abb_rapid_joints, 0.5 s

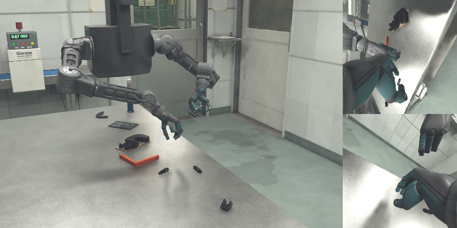R joints 75 20 -101 94 72 -37 -1, 465 94 82, 5 0 -100, 20 98 1, 20, tips 15 29 125, 24 64 125, 6 65 125, -10 41 66. L joints 16 49 -18 122 63 -78 -80, 494 247 177, 61 17 -78, 19 92 35, 16, tips 18 -25 107, 17 -69 107, 7 -43 74, -10 -40 66. Torso joints 351. Base. Camera 1928 -557 700, -87 39 -30, 41 91 -1
T_ROB_R: MoveAbsJ [74.7,20.4,-100.9,93.7,72.0,-37.0,-1.1], vmax, fine, tool0;
T_ROB_R: g_MoveTo 20.0;
T_ROB_R: Set_thumb [15.0,29.3,124.7];
T_ROB_R: Set_index [23.5,64.1,125.5];
T_ROB_R: Set_middle [5.9,64.6,125.3];
T_ROB_R: Set_ring [-10.1,40.6,65.8];
T_ROB_L: MoveAbsJ [15.8,49.4,-17.9,121.9,62.7,-78.0,-80.5], vmax, fine, tool0;
T_ROB_L: g_MoveTo 16.4;
T_ROB_L: Set_thumb [17.6,-24.7,106.7];
T_ROB_L: Set_index [17.2,-68.8,107.5];
T_ROB_L: Set_middle [6.5,-43.5,74.4];
T_ROB_L: Set_ring [-10.2,-40.2,66.1];
Set_torso [350.6];
Set_base [0.0,0.0,0.0];

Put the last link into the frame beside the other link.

T_ROB_R: g_MoveTo 68.9;
T_ROB_R: Set_thumb [14.9,-12.5,123.0];
T_ROB_R: Set_index [15.5,105.3,123.5];
T_ROB_R: Set_middle [5.9,42.6,77.1];
T_ROB_R: Set_ring [-10.2,41.0,65.5];
T_ROB_L: g_MoveTo 16.5;
T_ROB_L: Set_thumb [17.5,-24.6,106.7];
T_ROB_L: Set_index [17.2,-68.5,107.2];
T_ROB_L: Set_middle [6.5,-43.5,74.5];
T_ROB_L: Set_ring [-10.1,-40.6,66.0];
Set_base [0.0,0.1,0.0];
